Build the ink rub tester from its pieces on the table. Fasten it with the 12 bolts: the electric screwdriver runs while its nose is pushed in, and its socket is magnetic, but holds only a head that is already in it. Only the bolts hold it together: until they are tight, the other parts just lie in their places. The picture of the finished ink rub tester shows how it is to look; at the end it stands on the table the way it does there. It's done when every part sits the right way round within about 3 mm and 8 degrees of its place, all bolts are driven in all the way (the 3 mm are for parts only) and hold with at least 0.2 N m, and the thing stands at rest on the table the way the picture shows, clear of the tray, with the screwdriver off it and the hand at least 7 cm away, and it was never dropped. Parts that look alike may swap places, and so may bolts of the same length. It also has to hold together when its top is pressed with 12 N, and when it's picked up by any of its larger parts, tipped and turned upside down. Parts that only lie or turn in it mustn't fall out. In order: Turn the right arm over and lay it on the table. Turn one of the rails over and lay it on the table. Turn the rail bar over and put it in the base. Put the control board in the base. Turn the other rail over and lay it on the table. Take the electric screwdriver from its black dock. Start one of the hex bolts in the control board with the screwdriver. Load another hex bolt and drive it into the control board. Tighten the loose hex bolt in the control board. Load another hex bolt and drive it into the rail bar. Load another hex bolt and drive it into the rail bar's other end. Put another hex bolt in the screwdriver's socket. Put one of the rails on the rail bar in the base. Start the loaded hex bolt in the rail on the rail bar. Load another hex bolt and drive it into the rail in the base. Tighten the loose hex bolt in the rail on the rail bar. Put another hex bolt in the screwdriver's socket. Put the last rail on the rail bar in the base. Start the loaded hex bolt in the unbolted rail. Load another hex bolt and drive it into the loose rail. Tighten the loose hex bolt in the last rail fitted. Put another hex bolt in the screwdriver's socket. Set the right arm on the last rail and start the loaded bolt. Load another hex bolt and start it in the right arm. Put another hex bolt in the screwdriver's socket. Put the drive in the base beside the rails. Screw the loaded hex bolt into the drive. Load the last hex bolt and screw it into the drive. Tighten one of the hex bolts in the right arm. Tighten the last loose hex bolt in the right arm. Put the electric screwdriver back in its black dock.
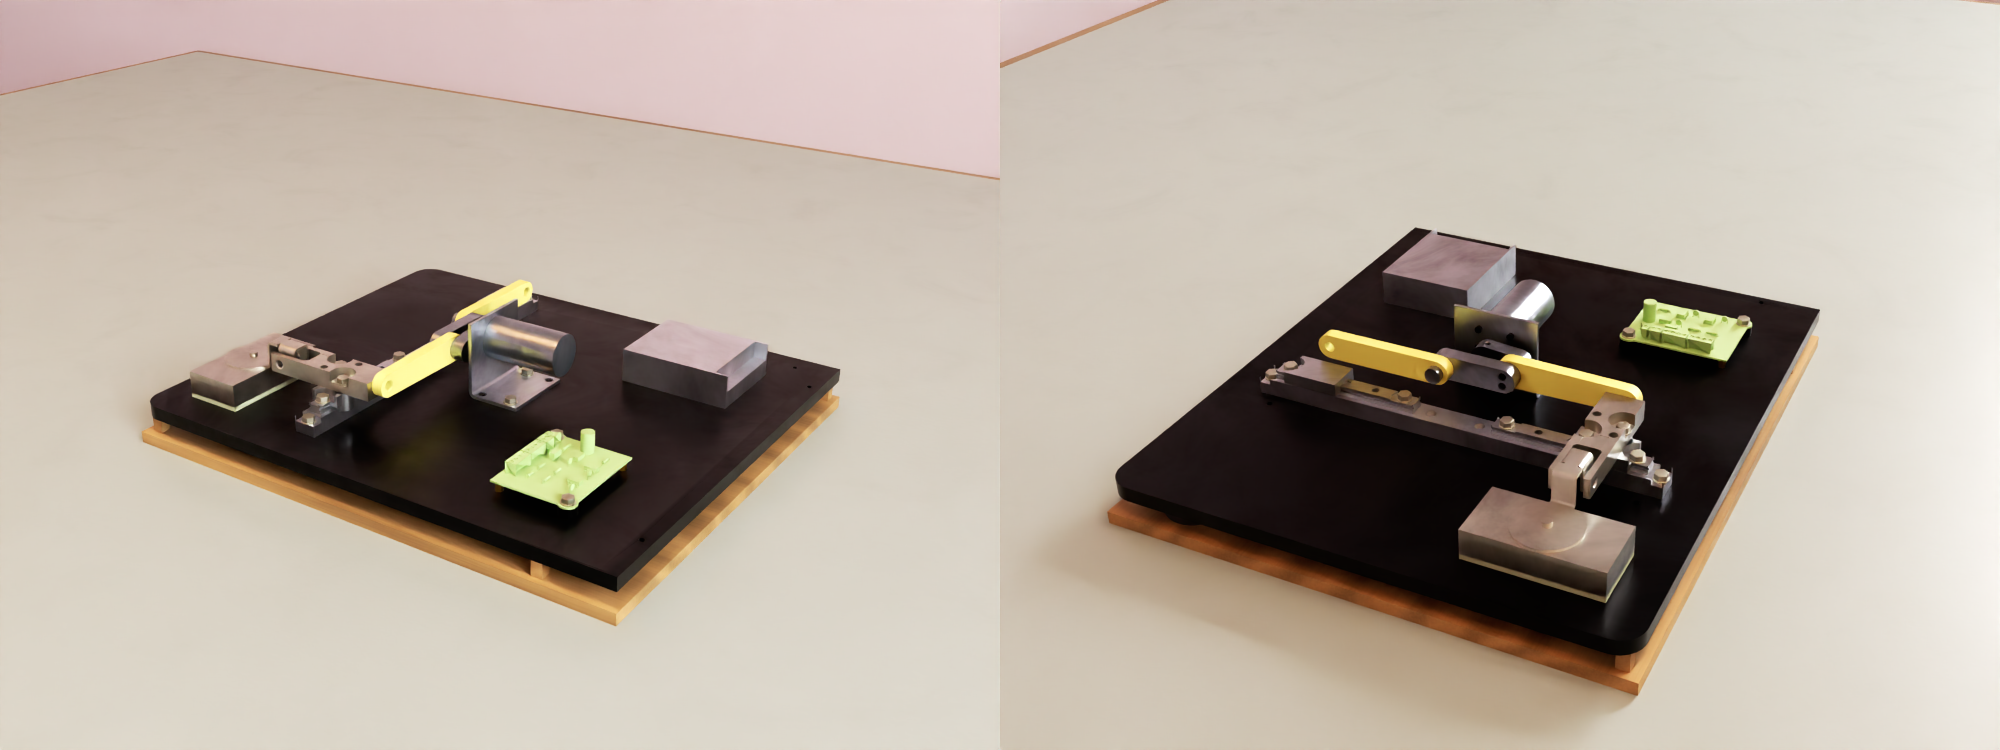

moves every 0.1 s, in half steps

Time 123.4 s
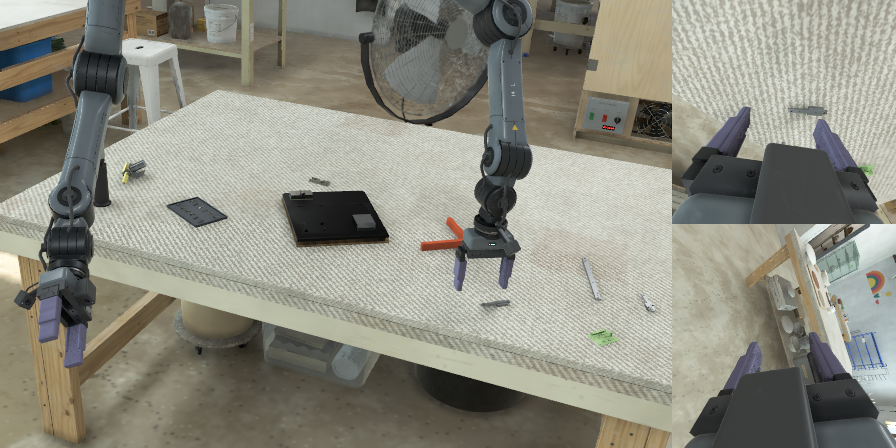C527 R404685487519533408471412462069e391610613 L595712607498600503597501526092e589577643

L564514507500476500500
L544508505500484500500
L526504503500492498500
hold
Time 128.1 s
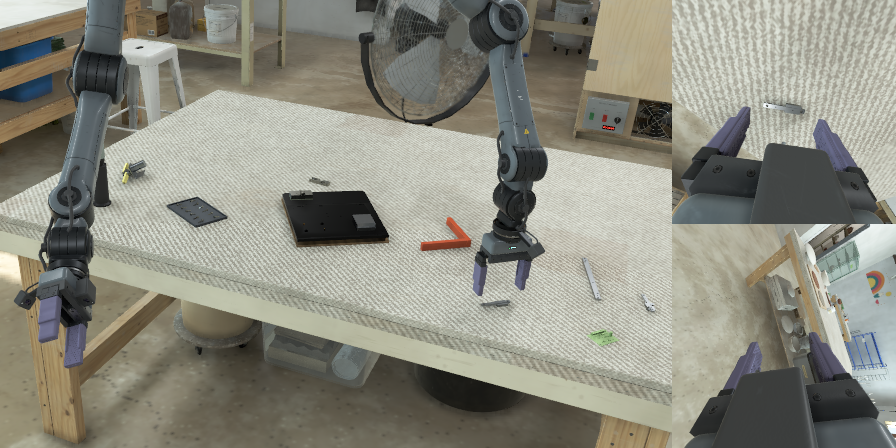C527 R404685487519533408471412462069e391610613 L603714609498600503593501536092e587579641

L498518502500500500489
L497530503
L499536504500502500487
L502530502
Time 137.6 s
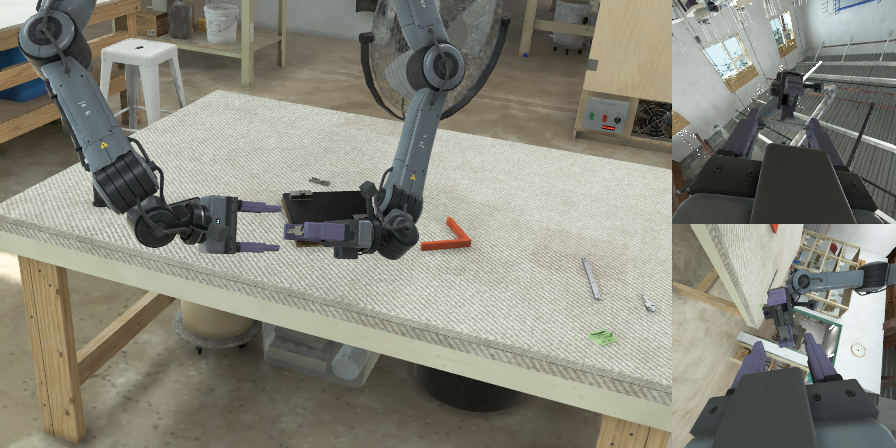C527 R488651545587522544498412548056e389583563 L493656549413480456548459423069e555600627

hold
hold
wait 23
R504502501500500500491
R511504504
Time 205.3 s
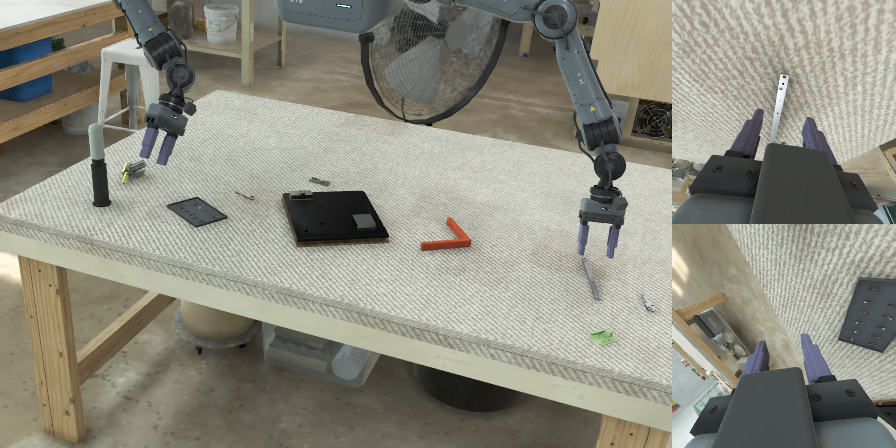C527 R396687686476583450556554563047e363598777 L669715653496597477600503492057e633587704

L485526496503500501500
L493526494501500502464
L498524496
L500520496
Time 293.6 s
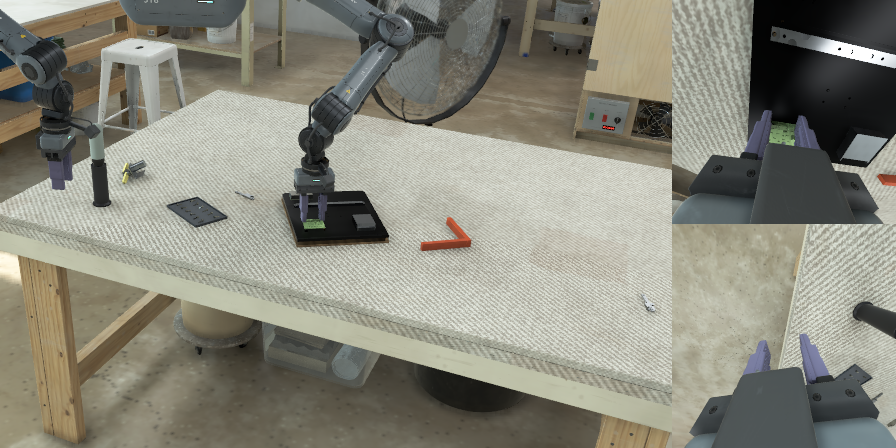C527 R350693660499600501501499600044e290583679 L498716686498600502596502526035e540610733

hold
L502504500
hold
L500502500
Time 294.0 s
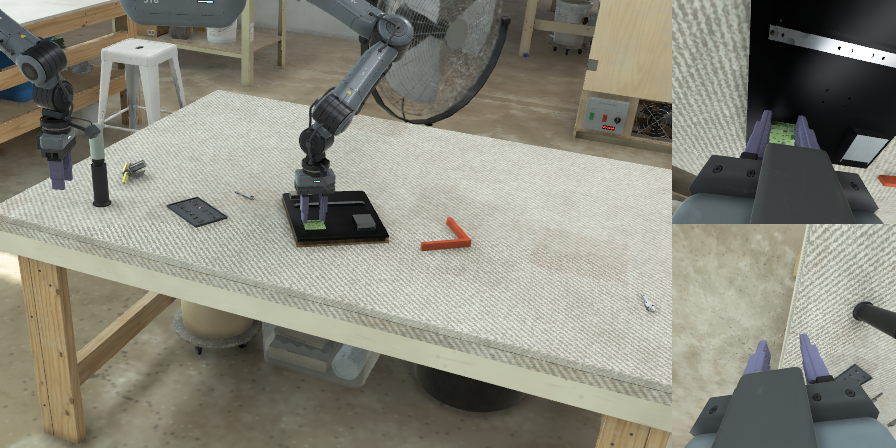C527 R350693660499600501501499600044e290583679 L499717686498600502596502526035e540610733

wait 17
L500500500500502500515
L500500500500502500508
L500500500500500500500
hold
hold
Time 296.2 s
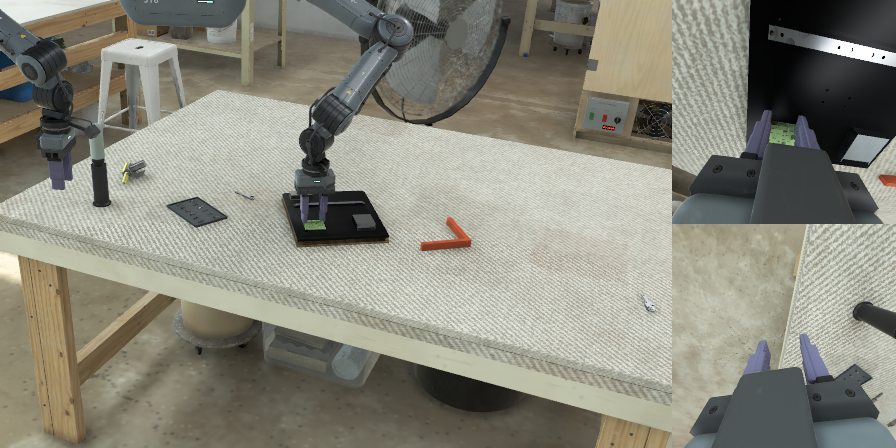C527 R350693660499600501501499600044e290583679 L499717686498600502597501526035e540610733

hold
hold
hold
hold
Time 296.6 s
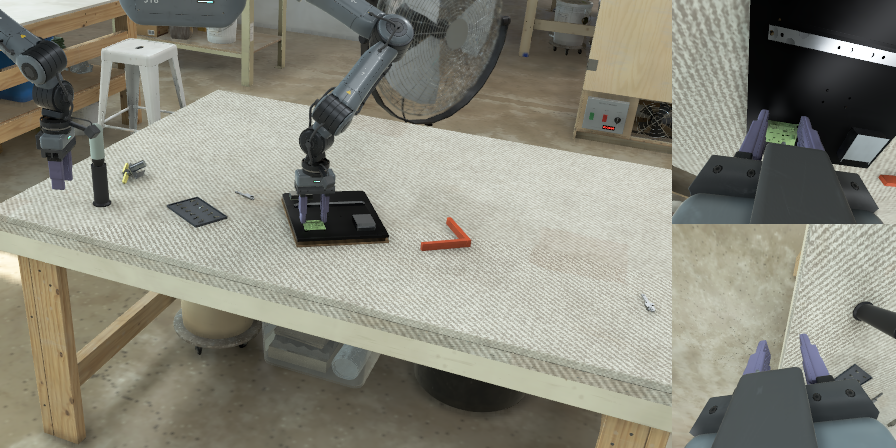C527 R350693660499600501501499600044e290583679 L499717686498600502597501526043e540610733

L500494500
L500484500500500500517
L500472498
L500462500500500500525
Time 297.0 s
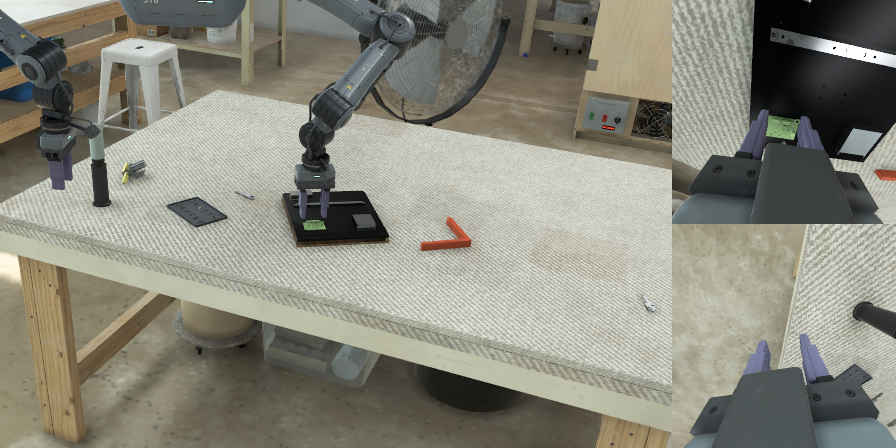C527 R350693660499600501501499600044e290583679 L499713686498600502597502526050e541609734

L500462500
L500470498
L500482498
L502492500
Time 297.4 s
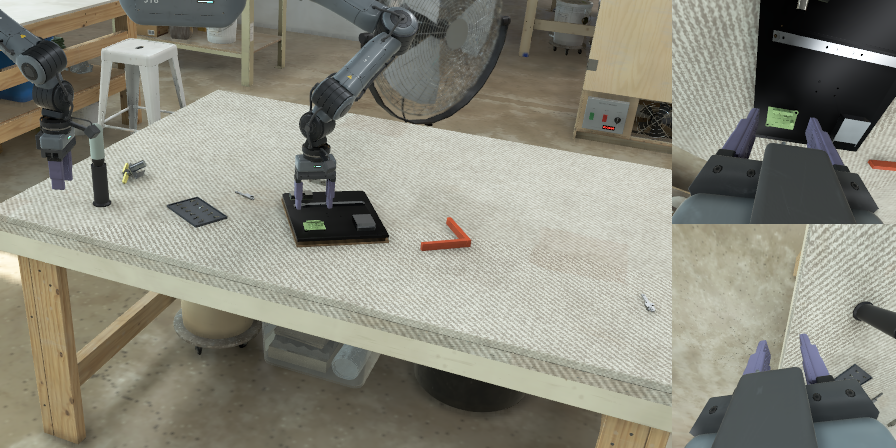C527 R350693660499600501501499600044e290583679 L499707686498600502597502526068e542606734

hold
L500500500
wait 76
L500498500
L500492500
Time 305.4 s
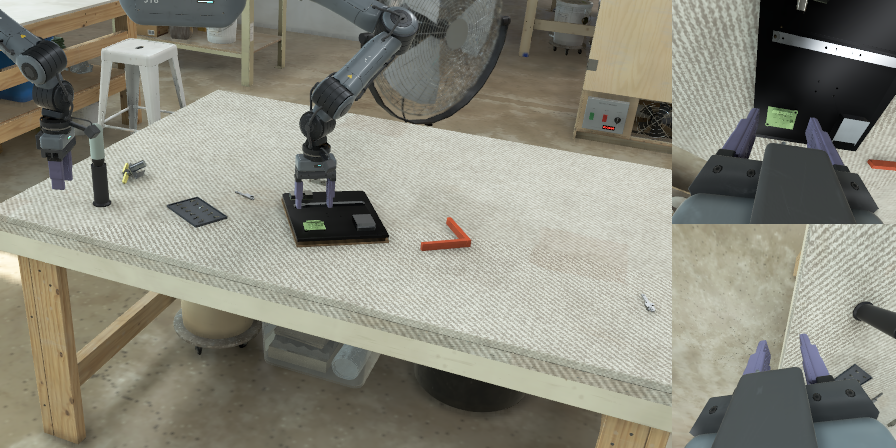C527 R350693660499600501501499600044e290583679 L499707686498600502597502526068e542606734

L500484500
L500482500
L500486498
L500492500
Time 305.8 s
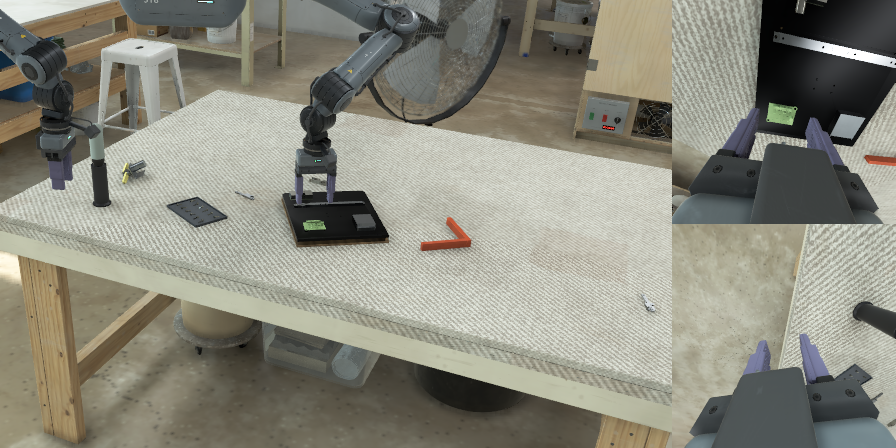C527 R350693660499600501501499600044e290583679 L499703686498600502597502526068e543604735

hold
L500500500
hold
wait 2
B502502499
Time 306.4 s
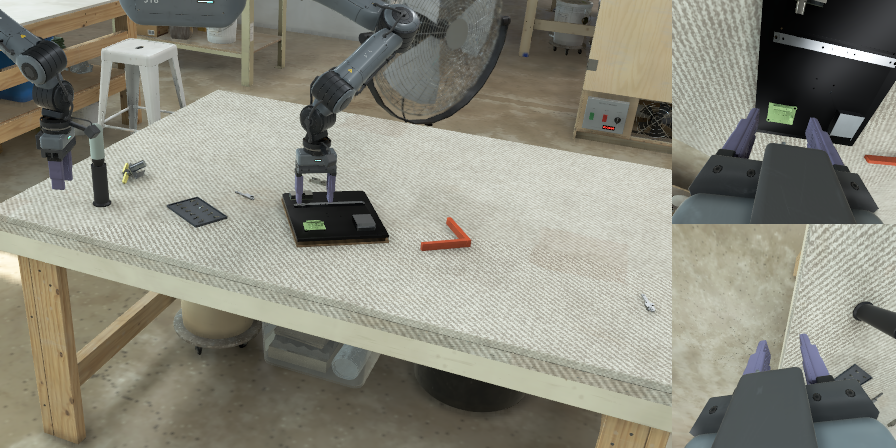C527 R350693660499600501501499600044e290583679 L499703686498600502597502526068e543604735

B506507497
B512515494
B518523491
B524530488
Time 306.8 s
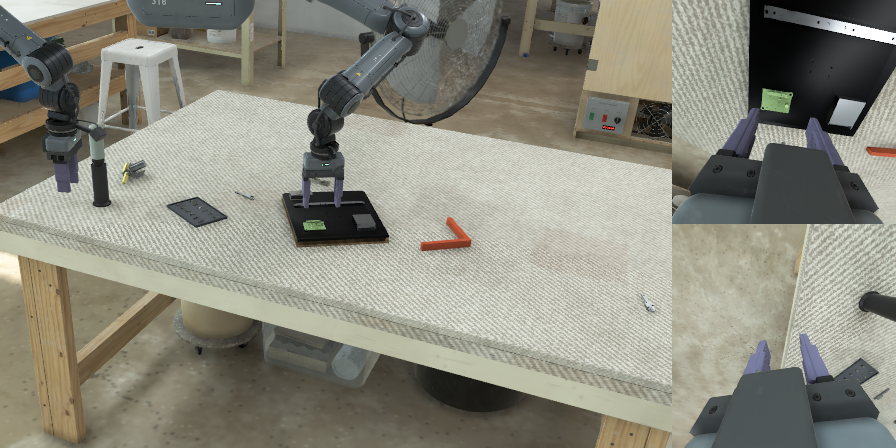C527 R356693656499600501504499600044e295583677 L505703679498600502597501524068e549604728

B530536485
B535542483
B538546482
B540549481
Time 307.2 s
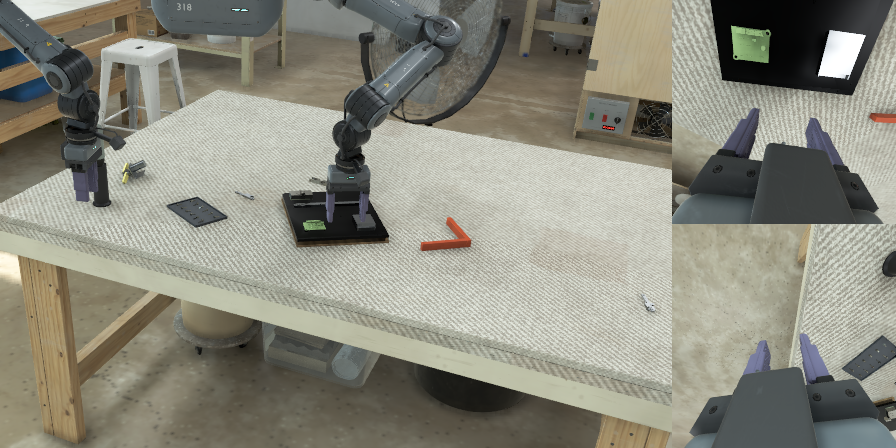C527 R371693644500600501509499600044e310583669 L521703659498600502598501519068e566604707

B542550479
B543551479
B542551479
B541549480
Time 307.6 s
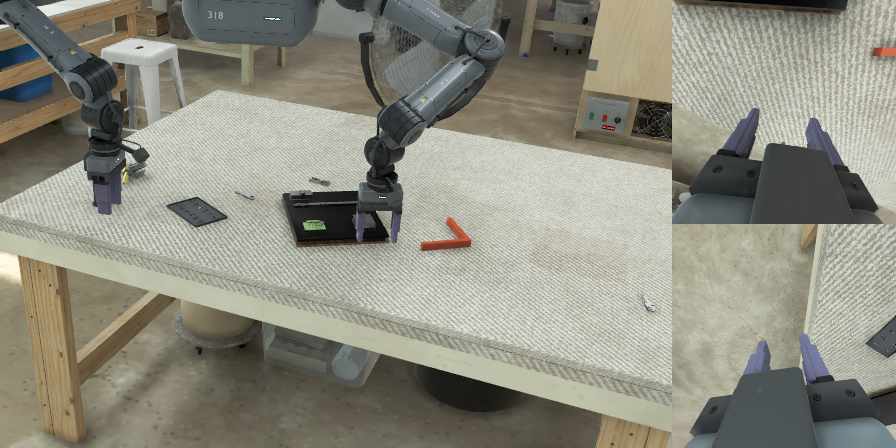C527 R388693630500600501515499599044e329583659 L539703635498600502599501512068e587604680

B539546481
B535543482
B531538485
B526532487
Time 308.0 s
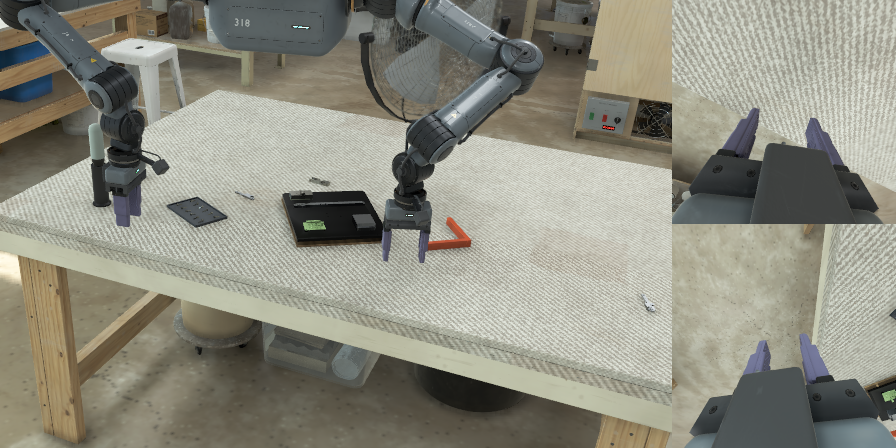C527 R401693617500600501520499598044e344583649 L552703615498600502600501507068e603604656

B520525490
B514517493
B507506496
hold
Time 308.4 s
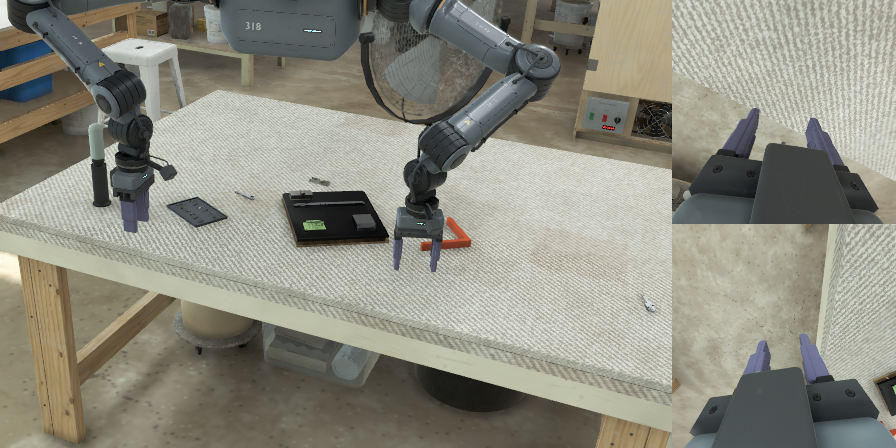C527 R405693613500600501522499597044e350583644 L556703607498600502600501505068e608604646

hold
hold
hold
hold
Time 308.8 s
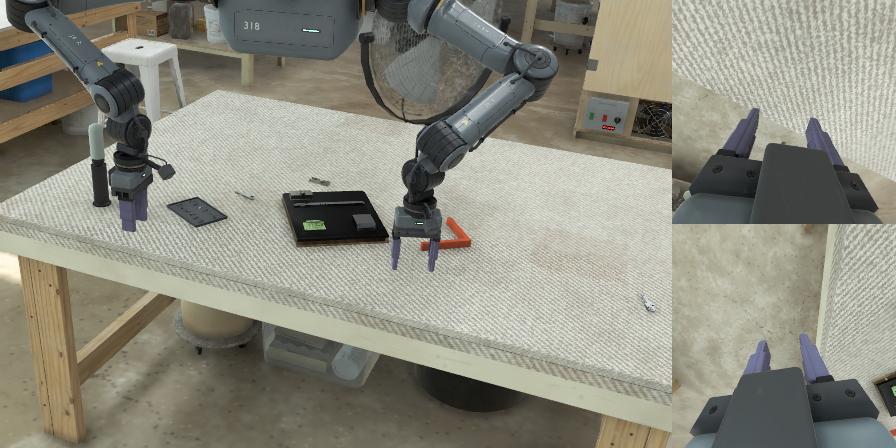C527 R404693613500600501522499597044e349583645 L555703608498600502600501505068e608604646

hold
hold
hold
hold
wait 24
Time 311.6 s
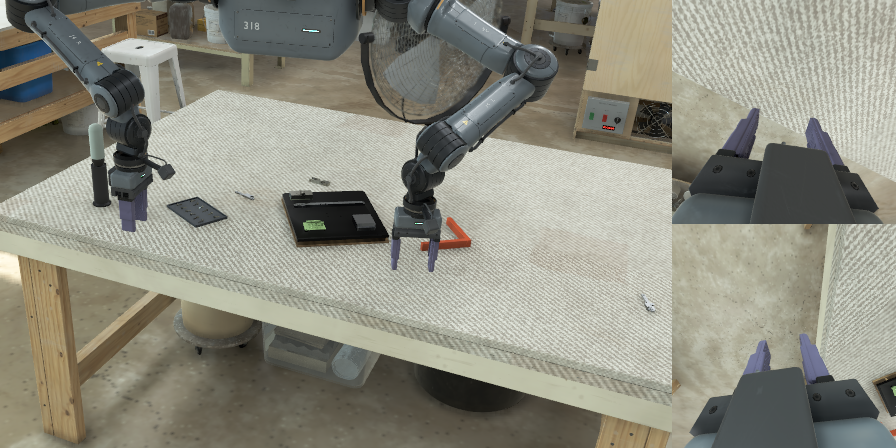C527 R404693613500600501522499597044e349583645 L555703608498600502600502505068e608604646

L504500500500498500500
L516500500498496498500
L534502502495490494506
L559506506493480493500
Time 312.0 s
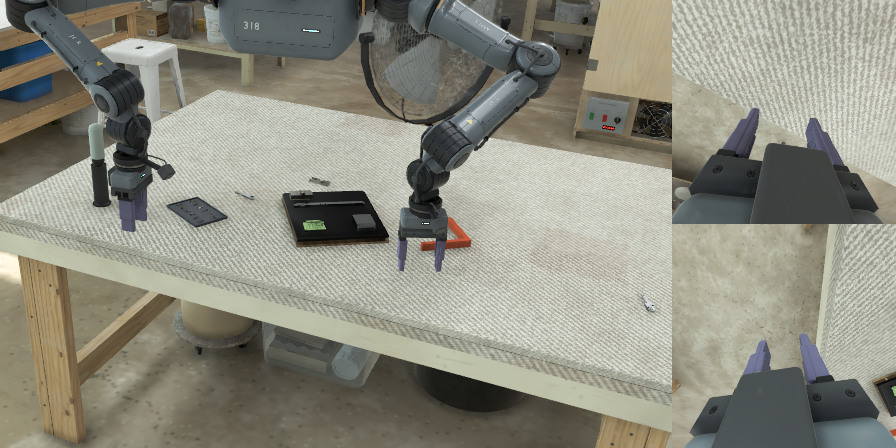C527 R404693613500600501522499597044e349583645 L560703608501600500599499511068e610603648

L577508507489474491505
L593508508487470487500
L599510507486466485504
L601510505484466486500
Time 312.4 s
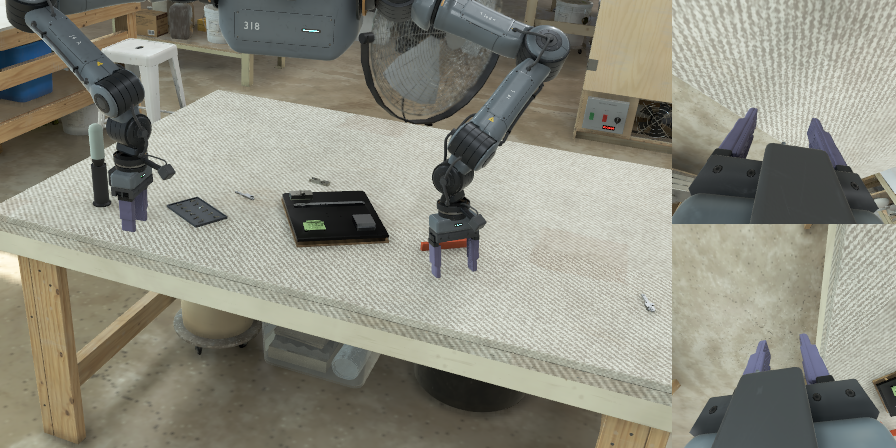C527 R404693613500600501522499597044e349583645 L581706610512599491593492535073e615596656

L603510505484466486504
L608510508486466485500
L610510510486466485503
L610508510484466486500
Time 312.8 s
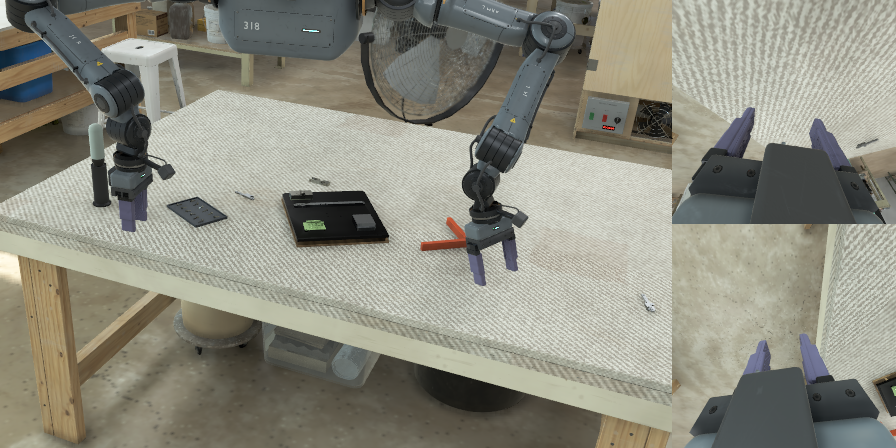C527 R404693613500600501522499597044e349583645 L604708613525596486580488559080e619590663

L610506510484466486500
L612506508486466485500
L609506506486466485504
L610506508484466486500
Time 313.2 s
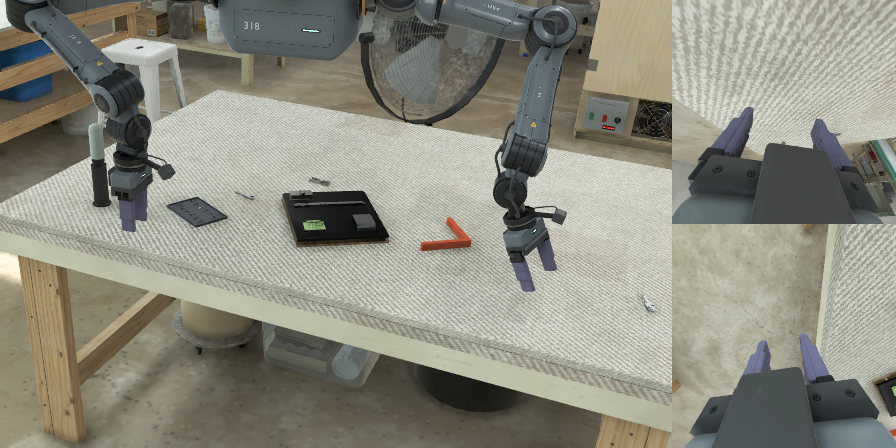C527 R404693613500600501522499597044e349583645 L628709615540590484560488579084e620587666

L610508510484466486503
L610510512486466485500
L606510512486466485500
L602508513486466485500
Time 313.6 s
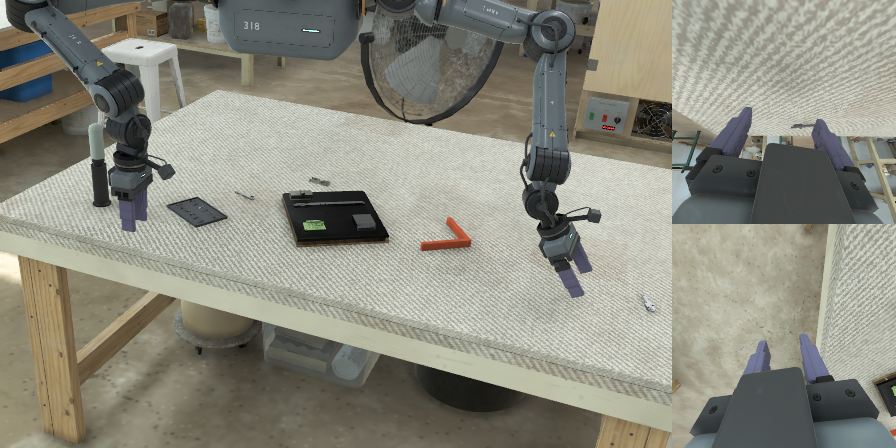C527 R404693613500600501522499597044e349583645 L652712617553584487535492593087e620589666

L602508511486466485504
L601508507484466486500
L599508507486466485500
L590506510489470487500e483538478
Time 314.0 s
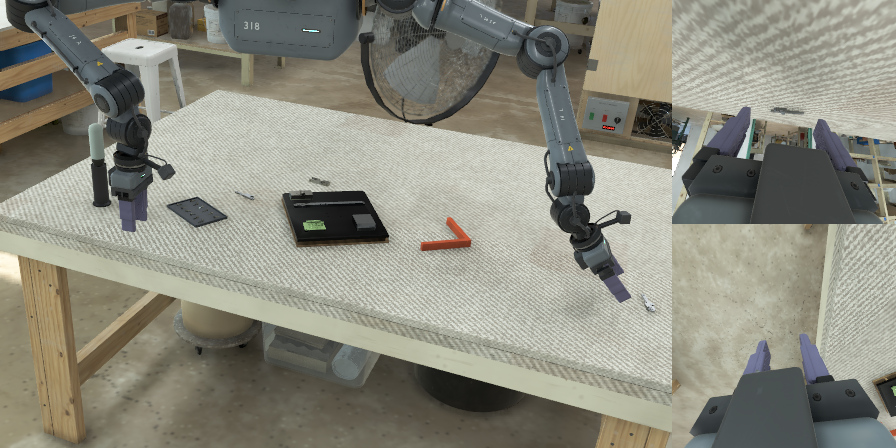C527 R404693613500600501522499597044e349583645 L673714619564576494510500600091e617597663

L571506508489476489503
L549502503493484493500
L527502503498490496500
hold
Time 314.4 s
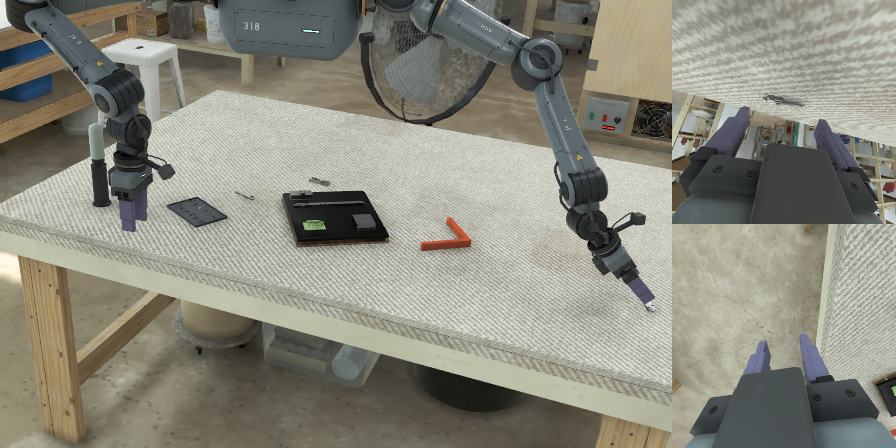C527 R404693613500600501522499597044e349583645 L683715620568573498499505600094e614603660

L502500500
hold
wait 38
L504504500500500500495
L510512499
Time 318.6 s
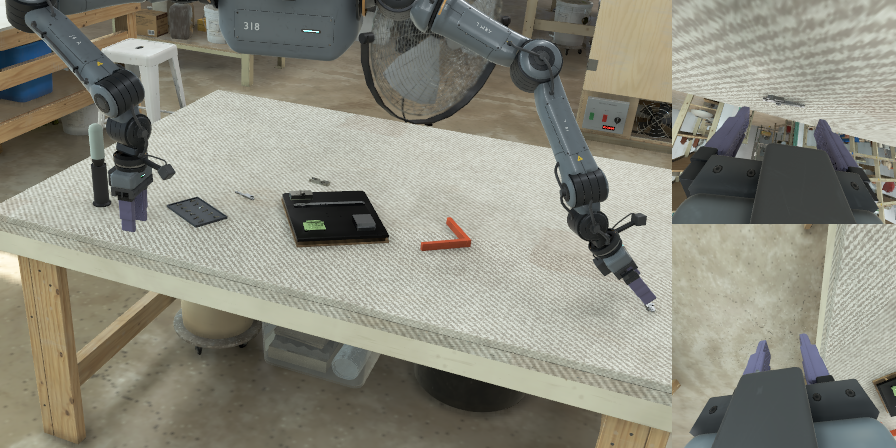C527 R404693613500600501522499597044e349583645 L683715620568573498499504600094e614604660

L516520498500500500486
L522526498
L522526498500500500496
L516520498
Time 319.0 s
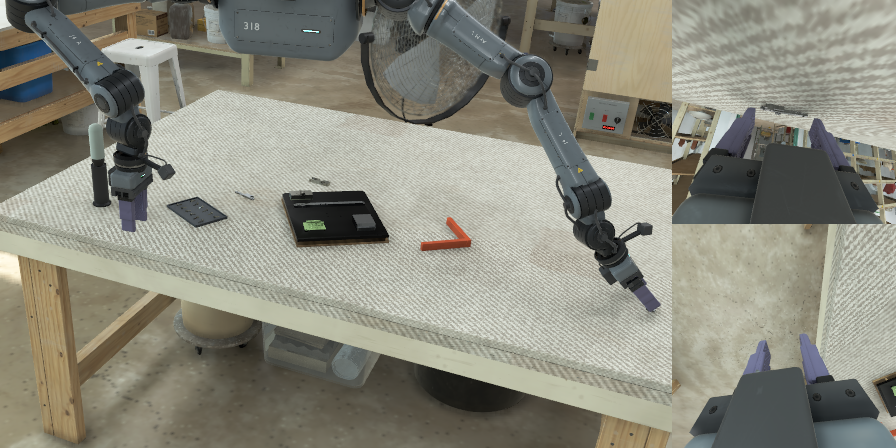C527 R404693613500600501522499597044e349583645 L688721620568573498499504600078e609612656

L510512499
L506508499
L504506500
L504504500
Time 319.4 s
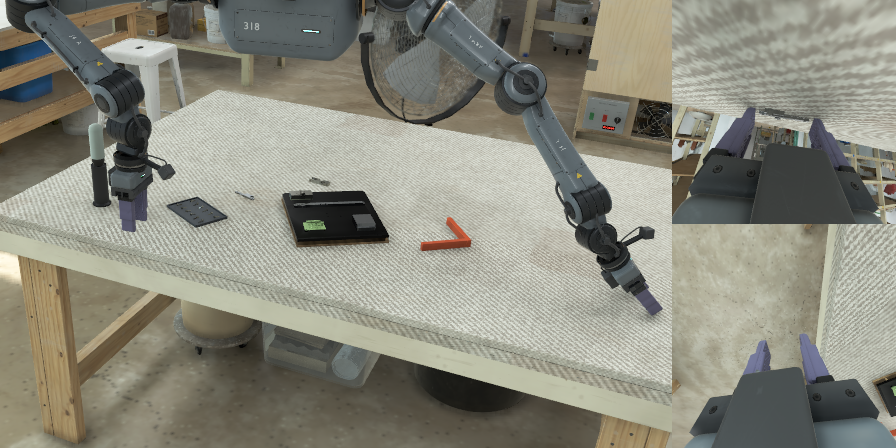C527 R404693613500600501522499597044e349583645 L689722620568573498499504600078e606616655

L504502500
L502504500
L502502500
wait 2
L502502500498500500460
L502502500498500500460
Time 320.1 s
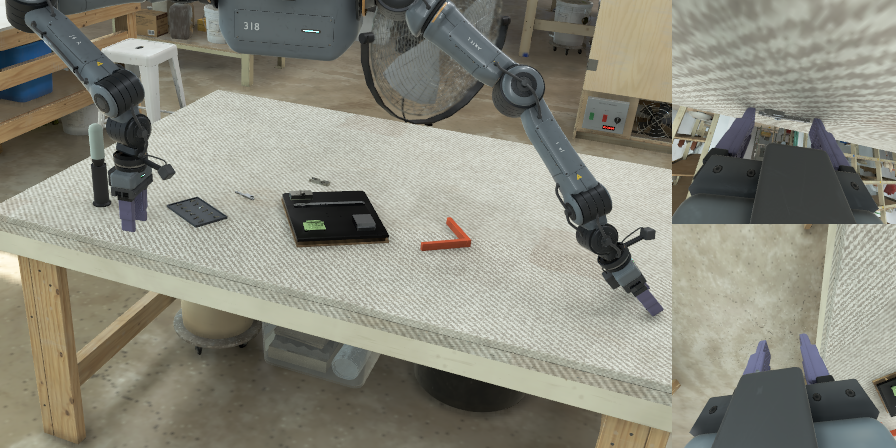C527 R404693613500600501522499597044e349583645 L690723620568573498499505600079e605617654

L502502500500500500460
hold
L500502500500500498490
L500502500500500498490
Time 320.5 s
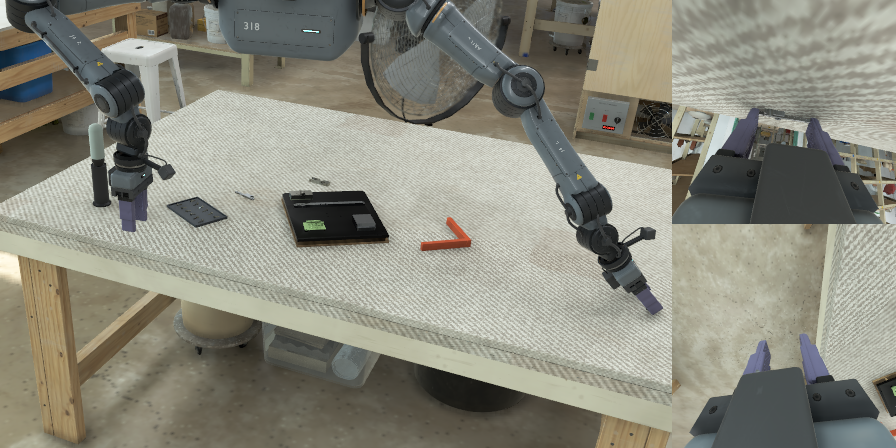C527 R404693613500600501522499597044e349583645 L690723620569573498498504600069e605617654

L500502500500500500490
hold
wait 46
L500496500
L500484498
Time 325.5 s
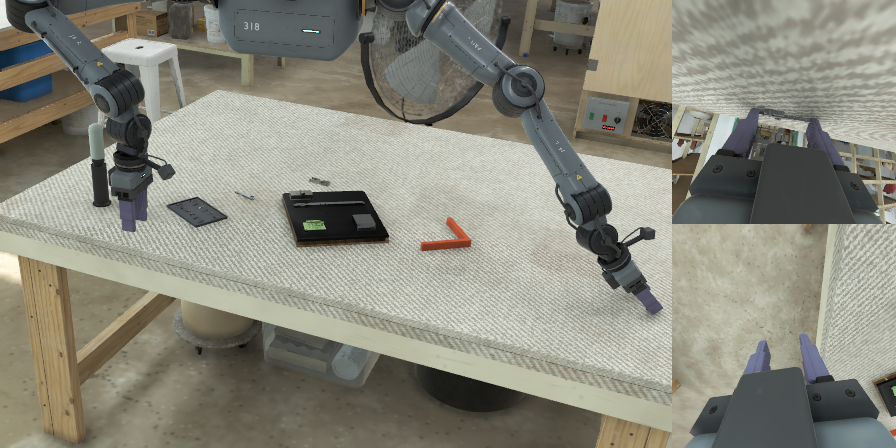C527 R404693613500600501522499597044e349583645 L690723620569573498499504600069e606617654

L496470498500500502500
L488460499500500504500
L466462500501498510500
L431476498502498520500
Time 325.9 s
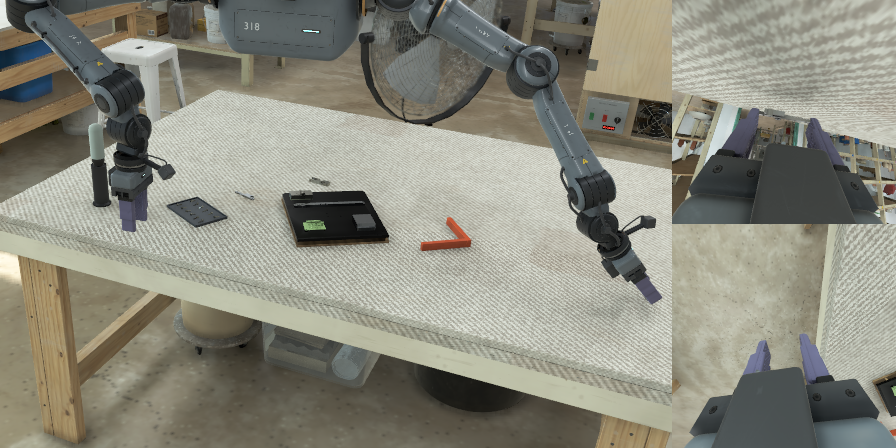C527 R405693613500600501522499597044e349583645 L686715619566575498498504600069e613605658

L405488495505496526500
L395490496505496530500
L393488496505496530500
L393488498505496530500
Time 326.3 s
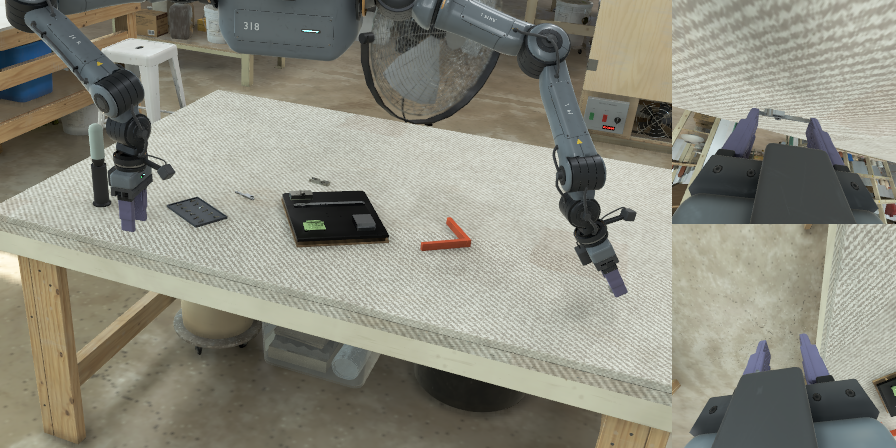C527 R404693613500600501522499597044e349583645 L664712618550587502495500600069e617595662

L391490496506496532500
L391490494506496532500
L390490492505496530500
L393490494505496530500
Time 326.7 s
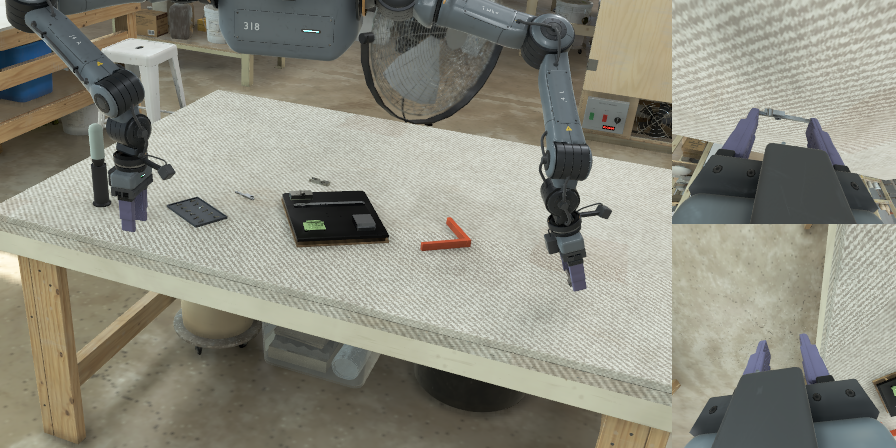C527 R404693613500600501522499597044e349583645 L640709617529595506493496600069e619591662

L392490492506496532500
L395490494506494532500
L393490494505494530500
L391488498505496530500
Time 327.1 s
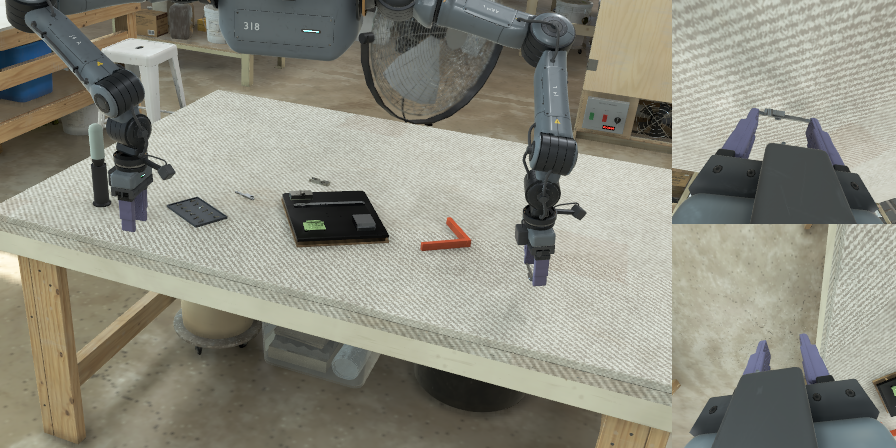C527 R404693613500600501522499597044e349583645 L617706616507599510492490599069e618591661

L389488498506496532500
L391488498506496532500
L391488496505496530500
L391488498505496530500e494506487
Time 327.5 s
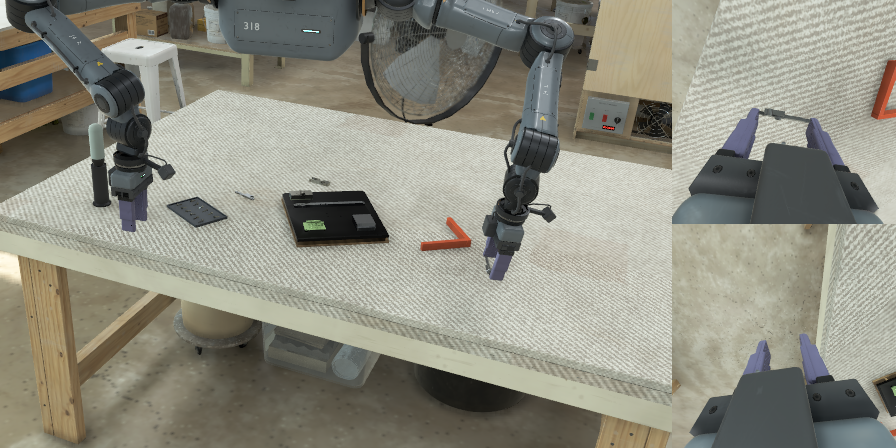C527 R404693613500600501522499597044e349583645 L593703615485598514492485598069e618593660

L391486498505496530500
L391482494503496530500
R502498500502502498500 L390482492503498530500
R506494501504508498500 L392482492505498530500
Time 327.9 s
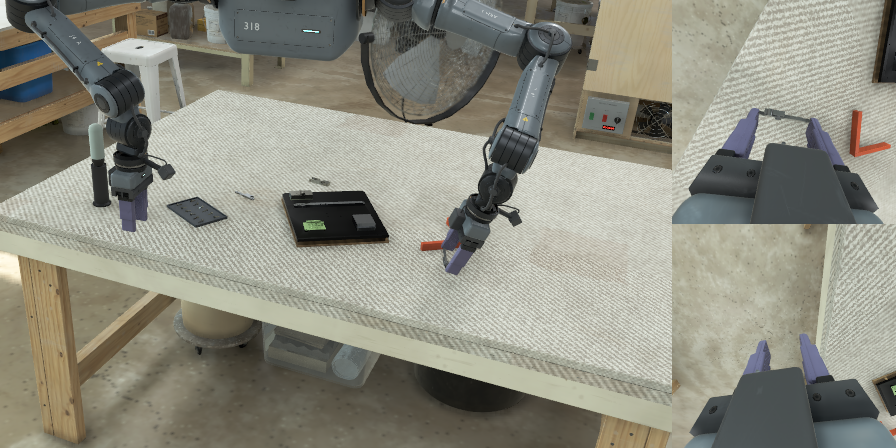C527 R405693613500600502523498597044e349583645 L569699614463592516493480598069e616595657

R514490500509518493500 L392484492505496530500
R524484499515530488500 L392484492505496530500
R532480500521540486500 L393484494505496530500
R538476500524546483500 L393482494503496530500
